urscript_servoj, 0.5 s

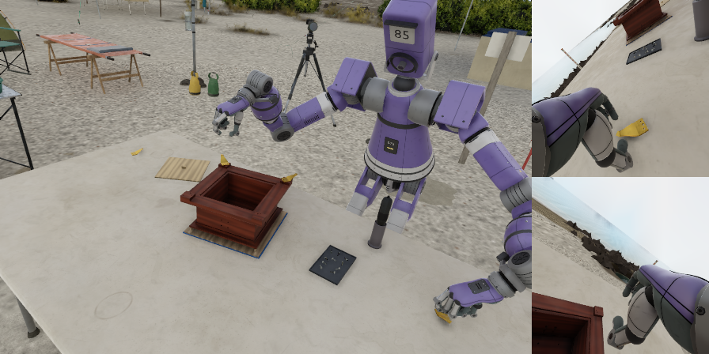R joints 61 41 6 110 35 -87 13, 577 -374 318, 33 -4 -94, 94 -10 33, 24, tips 17 20 106, 17 74 107, 6 43 74, -10 40 66. L joints 51 55 -24 68 96 -66 -70, 506 393 32, 4 -4 -100, -58 81 -6, 24, tips 16 -20 107, 16 -74 108, 6 -43 74, -10 -40 66. Torso joints 425. Base. Camera 1335 343 763, -71 -51 -49, -61 79 7
servoj([1.0592, 0.7128, 0.0963, 1.9212, 0.6096, -1.5234, 0.2183]) # right
rq_move(192) # right
set_thumb([0.017, 0.020, 0.106]) # right
set_index([0.017, 0.074, 0.107]) # right
set_middle([0.006, 0.043, 0.074]) # right
set_ring([-0.010, 0.040, 0.066]) # right
servoj([0.8917, 0.9673, -0.4119, 1.1954, 1.6814, -1.1498, -1.2286]) # left
rq_move(192) # left
set_thumb([0.016, -0.020, 0.107]) # left
set_index([0.016, -0.074, 0.108]) # left
set_middle([0.006, -0.043, 0.074]) # left
set_ring([-0.010, -0.040, 0.066]) # left
set_torso([0.425])
set_base([0.000, 0.000, 0.0000])

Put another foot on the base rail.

servoj([1.0704, 0.7118, 0.0915, 1.9133, 0.6174, -1.5203, 0.2089]) # right
rq_move(191) # right
set_thumb([0.016, 0.020, 0.106]) # right
servoj([0.8999, 0.9581, -0.4219, 1.1790, 1.6731, -1.1635, -1.2500]) # left
rq_move(191) # left
set_thumb([0.016, -0.020, 0.106]) # left
set_index([0.016, -0.075, 0.108]) # left
